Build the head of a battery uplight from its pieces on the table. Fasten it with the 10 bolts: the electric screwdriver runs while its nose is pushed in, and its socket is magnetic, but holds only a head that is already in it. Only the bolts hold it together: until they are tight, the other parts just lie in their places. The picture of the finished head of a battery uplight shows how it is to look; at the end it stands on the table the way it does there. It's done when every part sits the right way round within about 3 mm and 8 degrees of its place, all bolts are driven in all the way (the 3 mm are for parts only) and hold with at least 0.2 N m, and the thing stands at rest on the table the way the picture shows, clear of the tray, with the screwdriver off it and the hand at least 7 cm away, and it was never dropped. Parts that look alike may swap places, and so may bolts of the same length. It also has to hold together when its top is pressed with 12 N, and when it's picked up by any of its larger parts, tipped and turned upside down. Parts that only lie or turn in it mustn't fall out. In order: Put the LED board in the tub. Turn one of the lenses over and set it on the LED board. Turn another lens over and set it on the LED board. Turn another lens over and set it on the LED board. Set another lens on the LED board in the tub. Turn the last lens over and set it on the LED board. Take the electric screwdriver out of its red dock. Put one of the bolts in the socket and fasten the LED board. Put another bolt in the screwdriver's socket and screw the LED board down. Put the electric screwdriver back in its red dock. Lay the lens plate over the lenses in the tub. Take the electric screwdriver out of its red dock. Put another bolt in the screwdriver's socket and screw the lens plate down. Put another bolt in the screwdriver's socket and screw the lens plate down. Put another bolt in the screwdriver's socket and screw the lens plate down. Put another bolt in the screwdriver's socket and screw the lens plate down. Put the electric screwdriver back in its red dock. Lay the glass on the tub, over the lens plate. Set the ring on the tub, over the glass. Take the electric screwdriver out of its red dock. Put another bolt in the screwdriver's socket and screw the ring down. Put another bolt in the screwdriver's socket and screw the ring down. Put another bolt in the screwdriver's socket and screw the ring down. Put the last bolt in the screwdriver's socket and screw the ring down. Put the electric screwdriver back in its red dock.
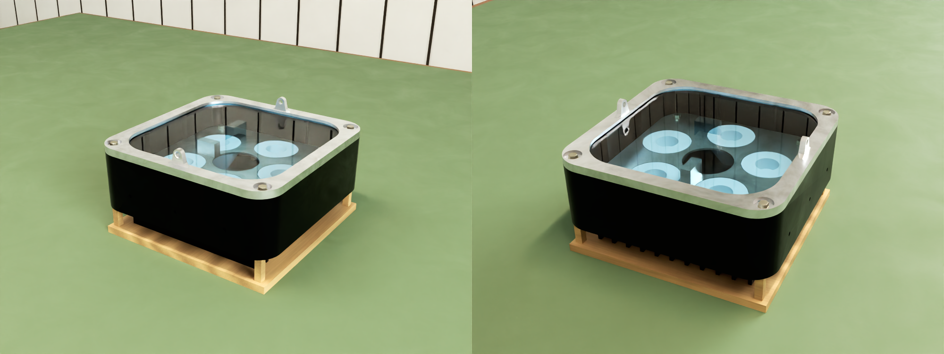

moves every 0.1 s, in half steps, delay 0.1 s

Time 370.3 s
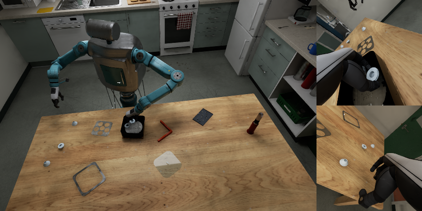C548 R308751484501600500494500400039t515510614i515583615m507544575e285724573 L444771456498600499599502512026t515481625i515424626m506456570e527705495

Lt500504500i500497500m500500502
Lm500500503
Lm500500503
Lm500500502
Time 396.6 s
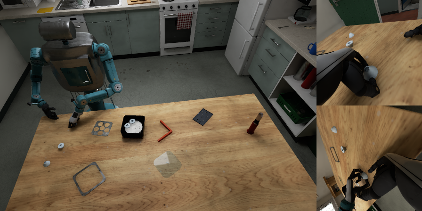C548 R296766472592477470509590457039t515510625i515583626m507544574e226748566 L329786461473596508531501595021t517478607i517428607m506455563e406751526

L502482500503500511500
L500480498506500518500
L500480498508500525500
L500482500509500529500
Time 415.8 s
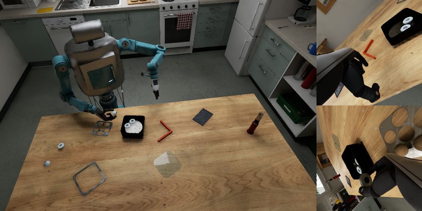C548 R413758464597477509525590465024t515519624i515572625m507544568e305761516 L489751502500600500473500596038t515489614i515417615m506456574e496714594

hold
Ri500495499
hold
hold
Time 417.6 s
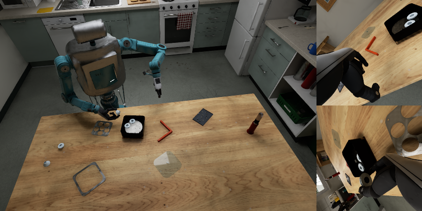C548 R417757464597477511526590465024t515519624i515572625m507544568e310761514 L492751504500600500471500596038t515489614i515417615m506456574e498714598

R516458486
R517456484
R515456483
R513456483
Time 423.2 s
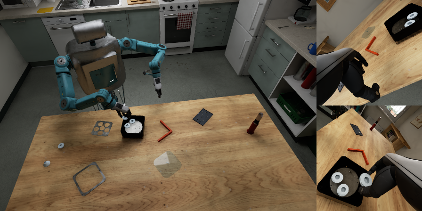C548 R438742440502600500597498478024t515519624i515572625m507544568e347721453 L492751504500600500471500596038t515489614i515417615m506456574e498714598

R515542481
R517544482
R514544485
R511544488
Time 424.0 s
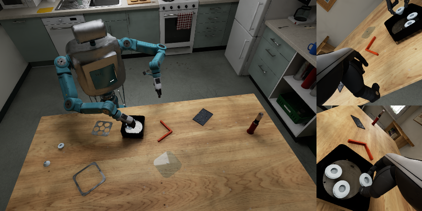C548 R443762435502600500597498478024t515519624i515572625m507544568e350726458 L492751504500600500471500596038t515489614i515417615m506456574e498714598

R500514500
hold
hold
hold
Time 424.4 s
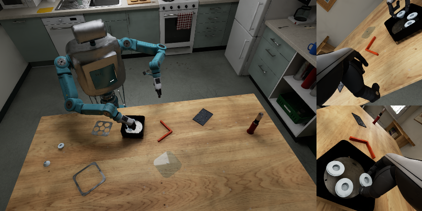C548 R443766435503600500597497478024t515519624i515572625m507544568e350728458 L492751504500600500471500596038t515489614i515417615m506456574e498714598

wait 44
R500502500t500504500
R500506500
R500512500i501496500
R500518500m500500501
R500522500
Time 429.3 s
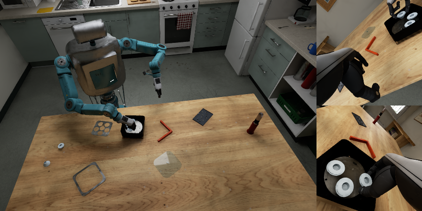C548 R443767435502600500597498477024t515519625i515572625m507544568e350728459 L492751504500600500471500596038t515489614i515417615m506456574e498714598

R500518500502500500500
R500512500t500503500
R500506500i500497499
hold
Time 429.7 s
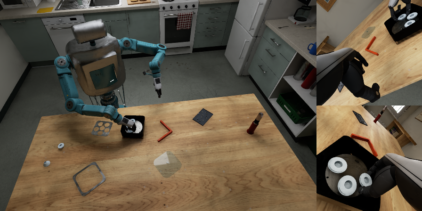C548 R443771435502600501597498477024t515519625i516572626m507544569e350730460 L492751504500600500471500596038t515489614i515417615m506456574e498714598

hold
R500500498
Rm500500501
R500500500
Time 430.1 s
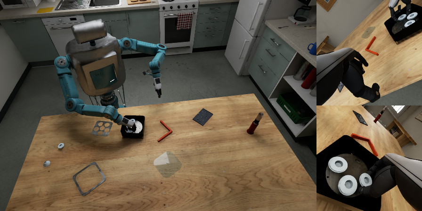C548 R443771434502600501597498477025t515519625i515572625m507544569e350730460 L492751504500600500471500596038t515489614i515417615m506456574e498714598

hold
hold
Rt501504499
hold
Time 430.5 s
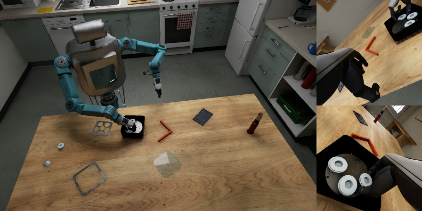C548 R443771434502600501597498477025t515519625i515572625m507544570e350730460 L492751504500600500471500596038t515489614i515417615m506456574e498714598

hold
hold
Rt500503500
hold
hold
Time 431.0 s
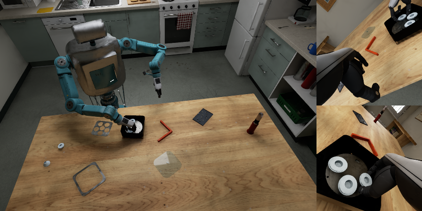C548 R443771434502600501597498477024t516519624i515572625m507544570e350730460 L492751504500600500471500596038t515489614i515417615m506456574e498714598

hold
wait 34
R502498499
hold
hold
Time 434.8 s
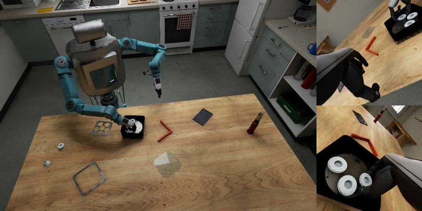C548 R443771434502600501597498477025t516519625i515572625m507544570e350730460 L492751504500600500471500596038t515489614i515417615m506456574e498714598

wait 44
R498500500
hold
hold
hold
hold
hold
hold
hold
hold
hold
hold
hold
hold
hold
hold
hold
hold
hold
hold
hold
hold
hold
hold
hold
hold
hold
hold
hold
hold
hold
hold
hold
hold
hold
Rt499504500
hold
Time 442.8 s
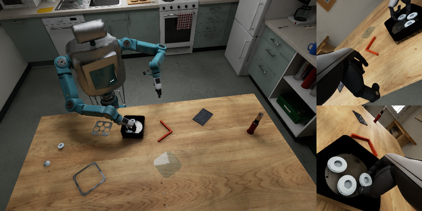C548 R443771434502600501597498477025t515519625i515572625m507544570e350730460 L492751504500600500471500596038t515489614i515417615m506456574e498714598

hold
hold
Rt501504499
hold
hold
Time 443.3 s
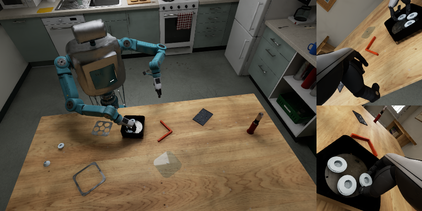C548 R443771434502600501597498477024t515519625i515572625m507544570e350730460 L492751504500600500471500596038t515489614i515417615m506456574e498714598

hold
Rt500503500
Rt500501500i500498500
Rt500500499i500501500
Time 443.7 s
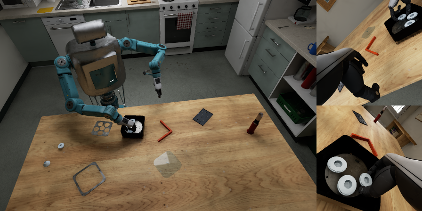C548 R443771434502600501597498477024t515519624i515572625m507544570e350730460 L492751504500600500471500596038t515489614i515417615m506456574e498714598

Rt500499500
Rt500498500i500502500
Rt500498500i500502500
Rt500497500i500504500
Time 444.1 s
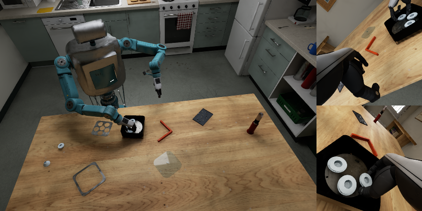C548 R443771434502600501597498477027t515517624i515574625m507544570e350730460 L492751504500600500471500596038t515489614i515417615m506456574e498714598

Ri500504500m500500502
Rm500500503
hold
Rm499500502
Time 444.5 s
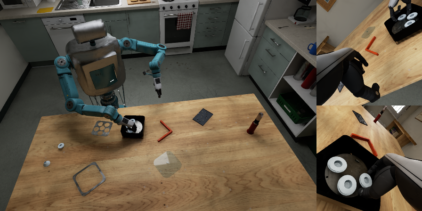C548 R443771434502600501597498477031t515515624i515578625m507544572e350730460 L492751504500600500471500596038t515489614i515417615m506456574e498714598

hold
Rm500500501
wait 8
R500496500
R500490502
R500476502
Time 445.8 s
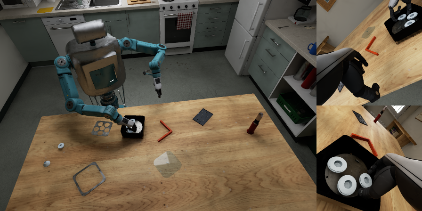C548 R443771434502600501597498477032t515515624i515578625m506544574e350729460 L492751504500600500471500596038t515489614i515417615m506456574e498714598

R498464500
R498448500e498476483
R500440500
R502448500
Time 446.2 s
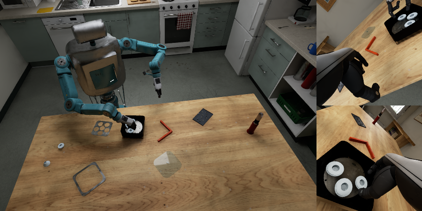C548 R443763434503600501597498477032t515515624i515578625m506544574e350727457 L492751504500600500471500596038t515489614i515417615m506456574e499714598

R502464500
R502482500
hold
hold
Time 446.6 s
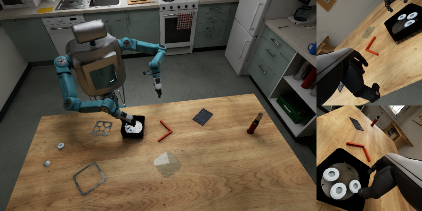C548 R443755434502600501597498477032t515515624i515578625m506544574e351723456 L492751504500600500471500596038t515489614i515417615m506456574e499714598

hold
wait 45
R494502499i500501500
R480502497500498500500
R461504492500496500500
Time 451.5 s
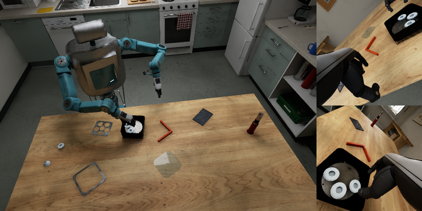C548 R442755434502600501597498478032t515515624i515579625m506544574e350723456 L492751504500600500471500596038t515489614i515417615m506456574e499714598

R436508486500494500500
R416512481500492500500t500499500i500501500
R407510478500492500500
R404508480500492500500
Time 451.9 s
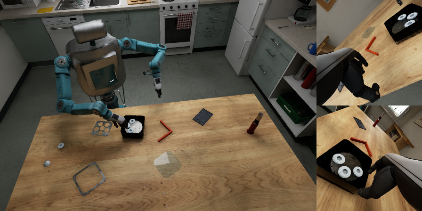C548 R427757431503600500598497482033t515514624i515579625m506544574e338726454 L492751504500600500471500596038t515489614i515417615m506456574e499714598

R406510482500492500500
R406512480502492500500t500499500i500501500
R405514478502492500500
R405514478500492500500i500501500
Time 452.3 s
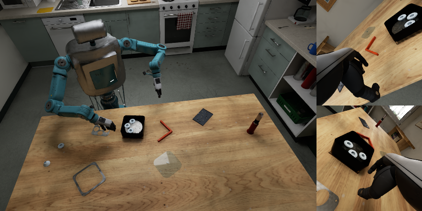C548 R406759427503600500599497488034t515513624i515580625m506544574e319727454 L492751504500600500471500596038t515489614i515417615m506456574e499714598

R406514480500492502500
R406514480501492502500t500499500i500501500
R406512480502492500500
R406512480500492500500i500501500
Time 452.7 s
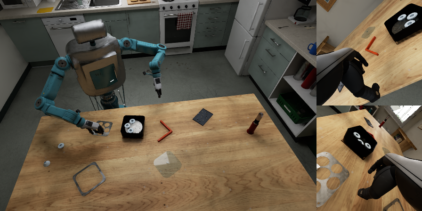C548 R386762423503600500600497494035t515513624i515581625m506544574e302725457 L492751504500600500471500596038t515489614i515417615m506456574e499714598

R406514480500492500500e435470519
R404514481500492500500t501499500i500501500
R403512483500492502500
R404510481500492502500t500499500i500501500
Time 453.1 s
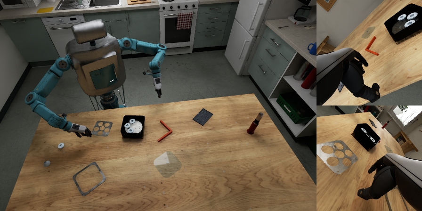C548 R365764419503600500600497501036t515512624i515582625m506544574e287719462 L492751504500600500471500596038t515489614i515417615m506456574e499714598

R406510480502492500500t500499500
R406510480502492500500t500499500i500501500
R406512482500492502500t500499500
R406512482500492502500t500499500
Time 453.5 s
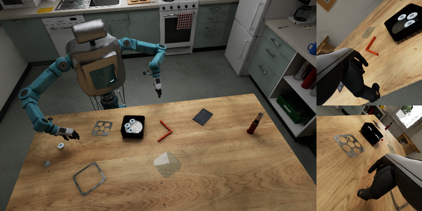C548 R344767415503600500600497507037t515511624i515583625m506544574e278713466 L492751504500600500471500596038t515489614i515417615m506456574e499714598

R406512482500494500500
R416510482500494500500
R441506487500494502500
R467504492
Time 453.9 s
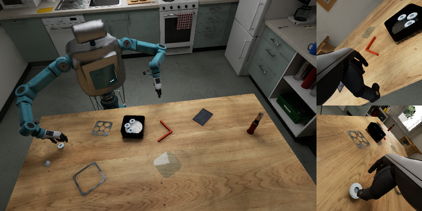C548 R325769411503600500599497512038t515511624i515583625m506544574e274709469 L492751504500600500471500596038t515489614i515417615m506456574e499714598

R486504497
hold
hold
hold
hold
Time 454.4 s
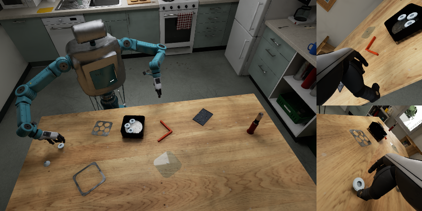C548 R322769411502600500599498512038t515511624i515583625m506544574e273709469 L492751504500600500471500596038t515489614i515417615m506456574e499714598

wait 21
R500502500
R500508498
R499520498502500499500
R499528498
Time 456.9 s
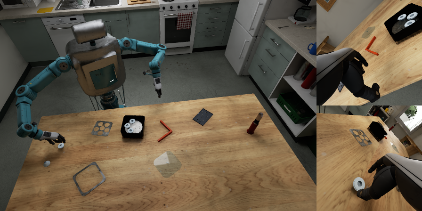C548 R322771411502600500599497512038t515511624i515583625m506544574e274709469 L492751504500600500471500596038t515489614i515417615m506456574e499714598

R499532498
R499530498
R500526500
R500518500
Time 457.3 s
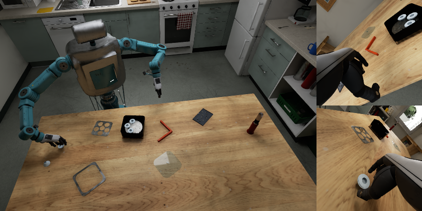C548 R322777410503600501599497512038t515511624i515583625m506544574e276713469 L492751504500600500471500596038t515489614i515417615m506456574e499714598

R500510500
hold
hold
hold
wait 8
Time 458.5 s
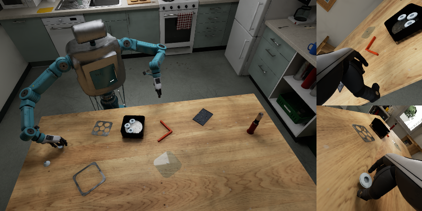C548 R322779410503600501599497512038t515511624i515583625m506544574e277715469 L492751504500600500471500596038t515489614i515417615m506456574e499714598

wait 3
Rt500504500i500496500
Rt500505500i500495500
Rt500501500i500499500
Rt500504500i500496500m500500499
Rm500500497
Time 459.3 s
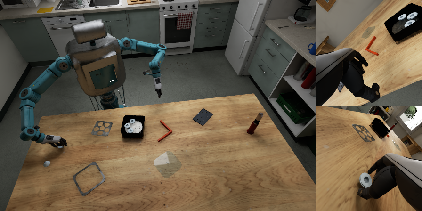C548 R322779410503600501599497512033t515514624i515580625m506544574e277715469 L492751504500600500471500596038t515489614i515417615m506456574e499714598

Rt500504500
Rt500504500i500496500m500500497
Rt500504500i500496500m500500497
Rt500504499i500496499
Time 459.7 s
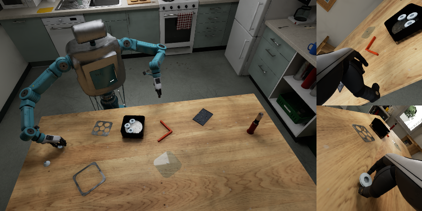C548 R322779410503600501599497512026t515518624i515575625m506544570e277715469 L492751504500600500471500596038t515489614i515417615m506456574e499714598

Rt500504499i500496499
hold
Rt500504500
hold
hold
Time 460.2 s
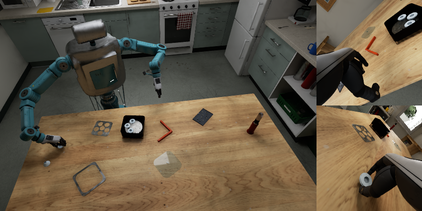C548 R322779410503600501599497512024t515520624i515573625m506544569e277715469 L492751504500600500471500596038t515489614i515417615m506456574e499714598

hold
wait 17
Ri501497500
hold
hold
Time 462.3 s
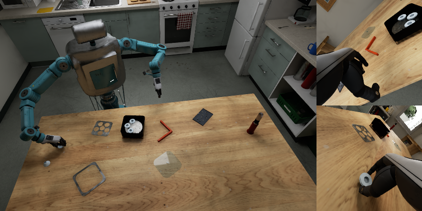C548 R322779410503600501599497512024t515520624i515574625m506544569e277715469 L492751504500600500471500596038t515489614i515417615m506456574e499714598

R500498500
R499496498
R500490498i500496500
R500482500
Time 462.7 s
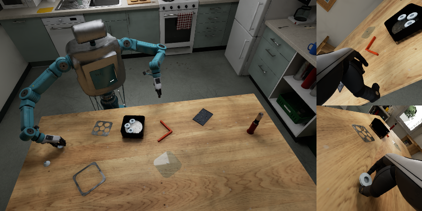C548 R322778410503600501599497512024t515520624i515574625m506544569e277715468 L492751504500600500471500596038t515489614i515417615m506456574e499714598

R500468502
R500454502
R502446500
R501444502e486464498
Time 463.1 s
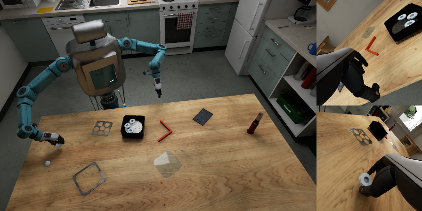C548 R322771410503600501599497512024t515520624i515573626m506544569e275711469 L492751504500600500471500596038t515489614i515417615m506456574e499714598

R500452502
R500468502
R500484500
hold
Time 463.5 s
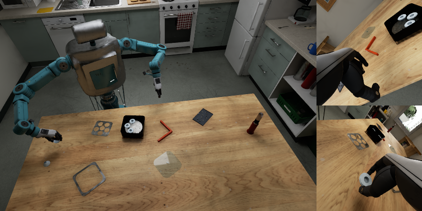C548 R322762411503600501599497512024t515520624i515573626m506544569e272705469 L492751504500600500471500596038t515489614i515417615m506456574e499714598

R500498500
hold
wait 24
R502500500
R508500502500502500500
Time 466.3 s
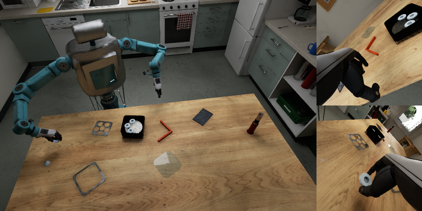C548 R322761411503600501599497512024t515520624i515573626m506544569e272705469 L492751504500600500471500596038t515489614i515417615m506456574e499714598

R517500504500504500500
R529500509500506500500
R536500511500508500500
R538498512500510500500
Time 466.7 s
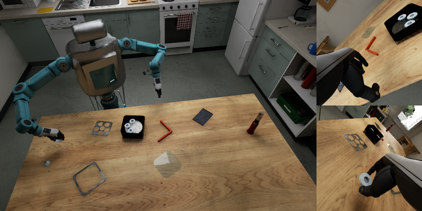C548 R327761412503600501600497509024t515520624i515573626m506544569e272705469 L492751504500600500471500596038t515489614i515417615m506456574e499714598

R540498512500510500500
R540500512500510500500
R540498512500510498500
R538498512500510498500
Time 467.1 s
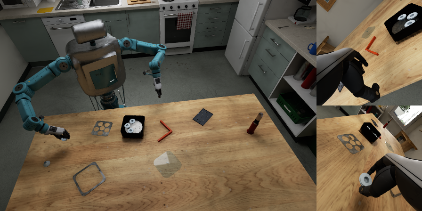C548 R335761414502600501600497501024t515520624i515573626m506544569e272704469 L492751504500600500471500596038t515489614i515417615m506456574e499714598

R538498512500510500500
R541498510498510500500
R543498511500510500500
R540498512500510500500
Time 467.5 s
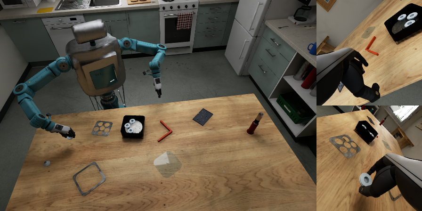C548 R344761417503600500600497493024t515520624i515573626m506544569e272706469 L492751504500600500471500596038t515489614i515417615m506456574e499714598

R540496512500510498500
R540498512500508498500
R539498510500508500500
R539496510498510500500
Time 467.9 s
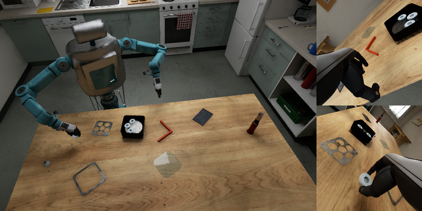C548 R353760419503600501599497487024t515520624i515573626m506544569e275708468 L492751504500600500471500596038t515489614i515417615m506456574e499714598

R538496514500510500500
R540496514500510500500
R540498512500510500500
R540498514500510500500
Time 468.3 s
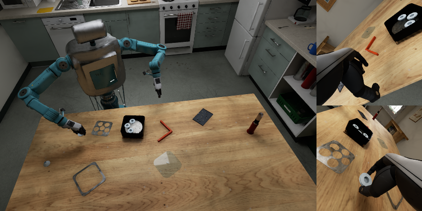C548 R361759422503600500598497479024t515520624i515573626m506544569e278711466 L492751504500600500471500596038t515489614i515417615m506456574e499714598

R538500514500510500500
R536498513499510498500
R536498511500510500500
R538498512500510500500
